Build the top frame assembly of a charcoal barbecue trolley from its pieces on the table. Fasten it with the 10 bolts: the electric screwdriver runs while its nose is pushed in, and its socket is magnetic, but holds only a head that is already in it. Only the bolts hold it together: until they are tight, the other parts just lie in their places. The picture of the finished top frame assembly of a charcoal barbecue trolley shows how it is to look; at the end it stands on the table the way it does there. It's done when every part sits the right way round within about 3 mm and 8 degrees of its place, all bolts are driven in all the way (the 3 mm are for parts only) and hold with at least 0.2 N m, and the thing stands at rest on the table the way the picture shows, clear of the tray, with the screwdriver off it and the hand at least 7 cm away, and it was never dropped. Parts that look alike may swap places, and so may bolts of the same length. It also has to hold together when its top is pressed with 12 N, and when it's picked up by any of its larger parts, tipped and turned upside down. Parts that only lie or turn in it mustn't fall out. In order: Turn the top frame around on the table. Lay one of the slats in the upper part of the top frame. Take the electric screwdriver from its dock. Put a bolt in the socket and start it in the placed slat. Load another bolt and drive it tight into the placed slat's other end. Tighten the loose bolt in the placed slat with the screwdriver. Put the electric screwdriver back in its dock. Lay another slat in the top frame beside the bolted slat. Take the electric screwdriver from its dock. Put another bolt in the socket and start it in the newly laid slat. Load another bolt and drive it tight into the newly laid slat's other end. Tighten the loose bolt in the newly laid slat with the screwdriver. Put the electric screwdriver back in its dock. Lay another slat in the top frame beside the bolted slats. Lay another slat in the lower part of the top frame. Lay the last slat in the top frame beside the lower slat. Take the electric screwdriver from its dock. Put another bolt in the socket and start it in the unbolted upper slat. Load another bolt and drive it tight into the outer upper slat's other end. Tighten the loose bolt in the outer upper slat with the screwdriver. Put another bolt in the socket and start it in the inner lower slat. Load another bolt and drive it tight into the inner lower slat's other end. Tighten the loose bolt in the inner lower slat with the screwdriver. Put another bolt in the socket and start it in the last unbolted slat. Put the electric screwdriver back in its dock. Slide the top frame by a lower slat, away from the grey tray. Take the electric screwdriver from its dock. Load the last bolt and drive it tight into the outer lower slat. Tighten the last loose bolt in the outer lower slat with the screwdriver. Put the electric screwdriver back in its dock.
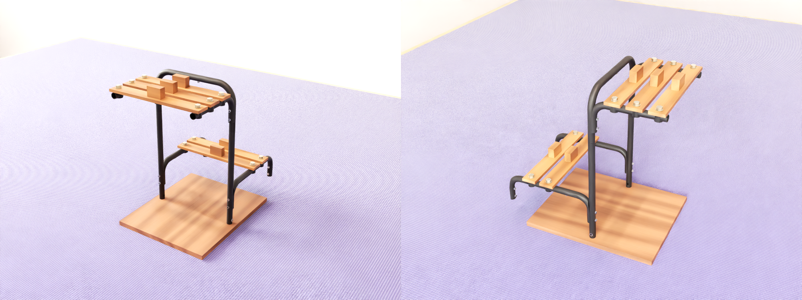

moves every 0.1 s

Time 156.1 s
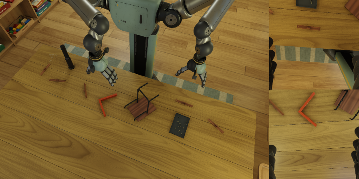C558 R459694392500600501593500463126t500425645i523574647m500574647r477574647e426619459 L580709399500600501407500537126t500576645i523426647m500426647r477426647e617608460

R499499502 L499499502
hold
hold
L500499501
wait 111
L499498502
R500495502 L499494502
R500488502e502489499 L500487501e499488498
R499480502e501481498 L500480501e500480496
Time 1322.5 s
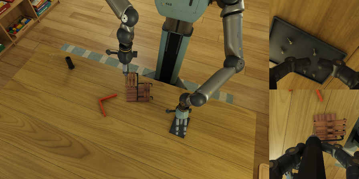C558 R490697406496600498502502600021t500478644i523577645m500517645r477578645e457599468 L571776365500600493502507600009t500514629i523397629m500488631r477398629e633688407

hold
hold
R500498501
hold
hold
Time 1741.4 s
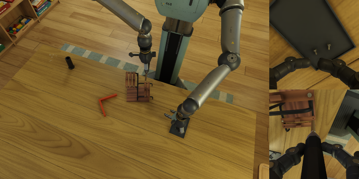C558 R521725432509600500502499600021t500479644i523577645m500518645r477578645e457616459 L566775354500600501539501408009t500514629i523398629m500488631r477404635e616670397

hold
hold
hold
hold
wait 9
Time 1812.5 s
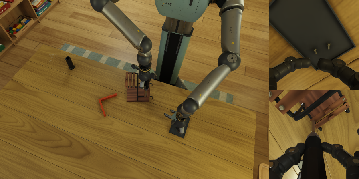C558 R520732405509600497554497584022t500478645i523577645m500517645r477578645e465626451 L566775354500600501539501408009t500514629i523398629m500488631r477404635e616670397

hold
hold
hold
hold
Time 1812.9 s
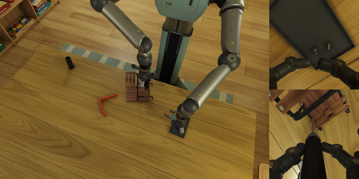C558 R520732405509600497554497584022t500478645i523577645m500517645r477578645e465626451 L566775354500600501539501408009t500514629i523398629m500488631r477404635e616670397

hold
hold
hold
hold
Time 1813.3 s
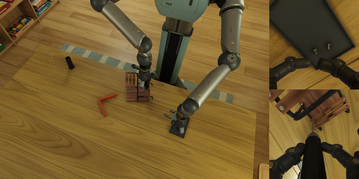C558 R520732405509600497554497584022t500478645i523577645m500517645r477578645e465626451 L566775354500600501539501408009t500514629i523398629m500488631r477404635e616670397

R500499501
R502503499501500501500
R503507498503500502500
R503510498504500503500
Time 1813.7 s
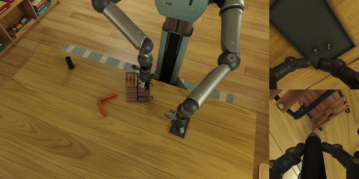C558 R521733404508600499554497584022t500478645i523577645m500517645r477578645e467626449 L566775354500600501539501408009t500514629i523398629m500488631r477404635e616670397

R502512498503500503500
R501514499504500503500t500519493
R501517500504500502500t500520492m500471487
R499517502
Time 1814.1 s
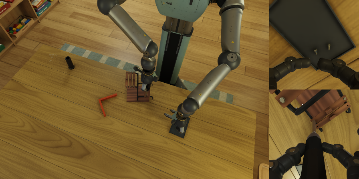C558 R522734402504600503555495584021t500479644i523577645m500518644r477578645e473627445 L567775354500600500539501408009t500514629i523398629m500488631r477404635e615670397

R498517504
Rm500471487
R499518505
hold
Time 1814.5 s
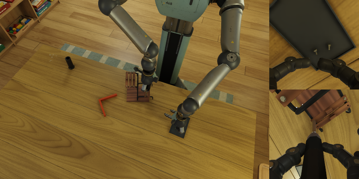C558 R522735401504600504555495584021t500479644i523577645m500518644r477578645e474627445 L567775354500600501539501408009t500514629i523398629m500488631r477404635e615670397

hold
hold
hold
hold
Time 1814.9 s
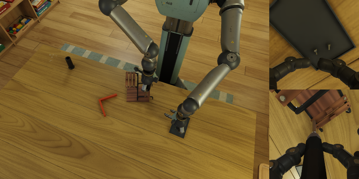C558 R522735401503600504555495584021t500479644i523577645m500518644r477578645e474627445 L567775354500600500539501408009t500514629i523398629m500488631r477404635e615670397

R498517506
hold
R498517505
hold
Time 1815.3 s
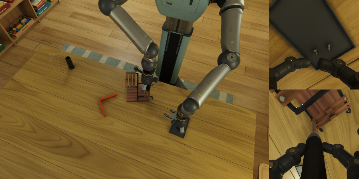C558 R522735402504600504555495584021t500479644i523577645m500518644r477578645e474627445 L567775354500600500539501408009t500514629i523398629m500488631r477404635e615670397

hold
hold
hold
hold
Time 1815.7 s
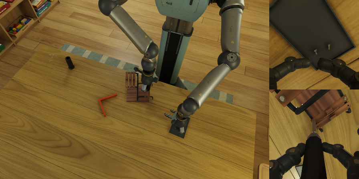C558 R522735402504600504555495584021t500479644i523577645m500518644r477578645e474627445 L567775354500600500539501408009t500514629i523398629m500488631r477404635e615670397

hold
hold
hold
hold
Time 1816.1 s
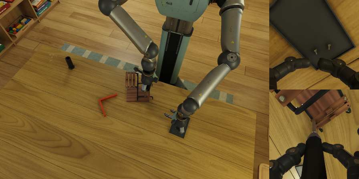C558 R522735402504600504554495584022t500479644i523577645m500518644r477578645e474627445 L567775354500600500539501408009t500514629i523398629m500488631r477404635e615670397

hold
hold
hold
hold
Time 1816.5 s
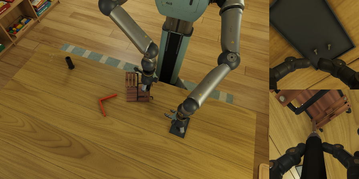C558 R522735402504600504555495584022t500479644i523577645m500518644r477578645e474627445 L567775354500600500539501408009t500514629i523398629m500488631r477404635e615670397

hold
hold
hold
hold
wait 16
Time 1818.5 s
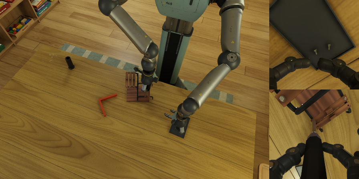C558 R522735402504600504555495584022t500479644i523577645m500518644r477578645e474627445 L567775354500600500539501408009t500514629i523398629m500488631r477404635e615670397

hold
hold
hold
hold
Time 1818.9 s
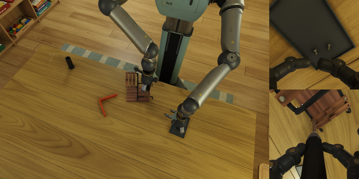C558 R522735402504600504555495584022t500479644i523577645m500518644r477578645e474627445 L567775354500600500539501408009t500514629i523398629m500488631r477404635e615670397

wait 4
R498512505
R499506504
R500501503
R501496502500500500500
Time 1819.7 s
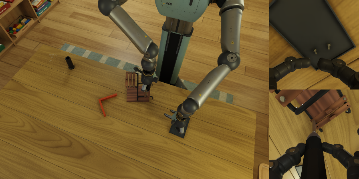C558 R522735402504600504555494584022t500479644i523577645m500518645r477578645e473627445 L566775354500600501539501408009t500514629i523398629m500488631r477404635e615670397

R502495507496500501500
R502498513492500501500e490495507
R502500516489500501500
R501501517489500501500t500521491
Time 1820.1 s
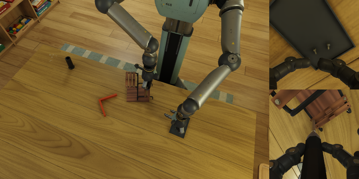C558 R523733405502600494555504584022t500478644i523577645m500518645r477578645e469625448 L567775354500600501539501408009t500514629i523398629m500488631r477404635e616670396

R501501516489500501500
R501502516489499502500
R501503516489499502500
R501504516489500502500
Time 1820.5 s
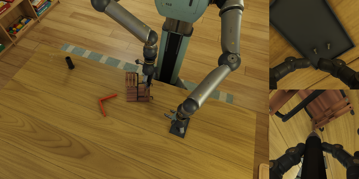C558 R523734411500597477554520582022t500478644i523577645m500518645r477578645e465625451 L566775354500600501539501408009t500514629i523398629m500488631r477404635e616670397

R501504515489500502500
R502505514489500502500
R502506514489500502500
R501506515490500502500
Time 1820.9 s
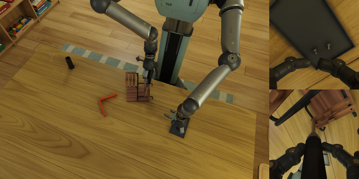C558 R524736417498592460553535577022t500479644i523577645m500518645r477578645e464628451 L566775354500600501539501408009t500514629i523398629m500488631r477404635e616670397

R501503511493500501500
R501500505
R501495503
R501489503
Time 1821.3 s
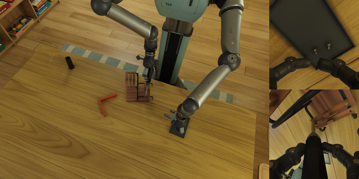C558 R524736420497589455553540575022t500479644i523577645m500518645r477578645e464630451 L566775354500600501539501408009t500514629i523398629m500488631r477404635e616670397

R503482503502499500500e502484500
R506476503503497501500 L501499502
R512469502506495501500
R518463502510493500500
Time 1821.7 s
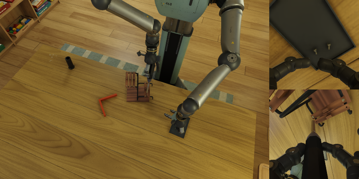C558 R527727421498591459549536579022t500479644i523577645m500518645r477578645e466621451 L566775354500600501539501408009t500514629i523398629m500488631r477404635e616670397

R521458500512491500500
R523457500513490499500e509468505
R524456500513489499500
R524456500513489498500t500520492
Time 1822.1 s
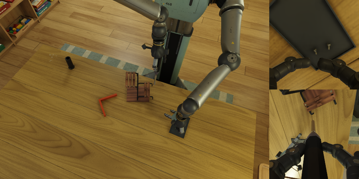C558 R535711421503597475539522589022t500479644i523577645m500518645r477578645e470607453 L566775354500600501539501408009t500514629i523398629m500488631r477404635e616670397

R524457500513489498500
R523457501513490497500
R520464502511491497500
R515472501508493498500
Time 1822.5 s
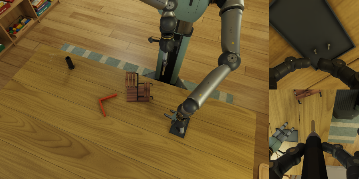C558 R546692421509600496523502597022t500479644i523577645m500518645r477578645e475599453 L567775354500600501539501408009t500514629i523398629m500488631r477404635e616670397

R508485501504496499500
R503495501
R500500501501500499500
R500500501
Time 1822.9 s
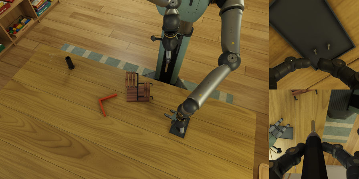C558 R548688421510599501519497598022t500479644i523577645m500518645r477578645e477598453 L567775354500600501539501408009t500514629i523398629m500488631r477404635e616670397

hold
R500499502499500500500
Re501498501
hold
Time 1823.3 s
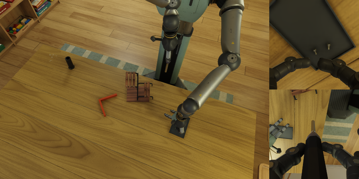C558 R548689421510599500519498598022t500479644i523577645m500518645r477578645e477597453 L567775354500600501539501408009t500514629i523398629m500488631r477404635e616670397

hold
hold
hold
hold
Rm500470485
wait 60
Rm500470484
hold
hold
hold
hold
hold
hold
hold
hold
hold
hold
hold
Rt500519492
hold
hold
hold
hold
hold
hold
hold
hold
hold
hold
hold
hold
hold
hold
hold
hold
Rm500469484
hold
hold
hold
hold
hold
hold
hold
hold
hold
hold
hold
hold
hold
hold
hold
hold
hold
Rt500519493
hold
hold
Lt500501500m500499500
L502503502m500498500
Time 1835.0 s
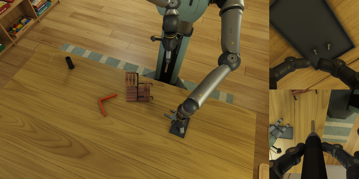C558 R548689421510599500519498598022t500478644i523577645m500518645r477578645e477597453 L567776354500600501539501408010t500515629i523398629m500487631r477404635e616670397

L503508503m500499500
L503510504t500501500m500499500
L502510503
L501510502
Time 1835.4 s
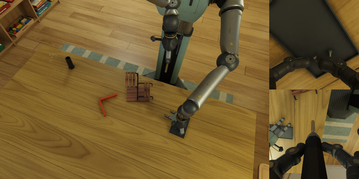C558 R548689421510599500519498598022t500478644i523577645m500518645r477578645e477597453 L568780354500600501539501408012t500515629i523398629m500486631r477404635e615672398

L501508502
L501505502
L500503502
L500501500
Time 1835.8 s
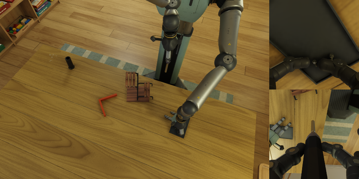C558 R548689421510599500519498598022t500478644i523577645m500518645r477578645e477597453 L568783354500600501539501408012t500515629i523398629m500486631r477404635e613674399

L502499499
L503498497
L503497496
L502497496
